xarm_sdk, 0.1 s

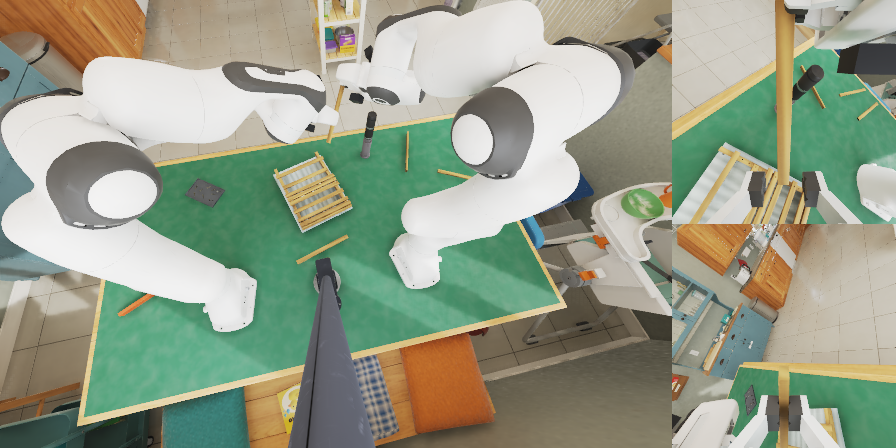R 601 -194 343, 70 62 -36, 22 -66 -71, 7. L 505 -94 301, 24 -66 -71, -69 -63 36, 30. Camera -105 -12 887, 35 -7 -93, -21 -98 0
right.set_servo_cartesian([600.6, -194.1, 343.4, -116.6, -37.0, -31.7])
right.set_gripper_position(71)
left.set_servo_cartesian([504.8, -93.7, 301.2, 153.3, -37.5, -30.6])
left.set_gripper_position(323)

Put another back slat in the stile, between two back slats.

right.set_servo_cartesian([600.4, -193.8, 343.5, -116.7, -37.1, -31.6])
right.set_gripper_position(0)
left.set_servo_cartesian([504.7, -93.3, 301.4, 153.3, -37.5, -30.5])
left.set_gripper_position(270)
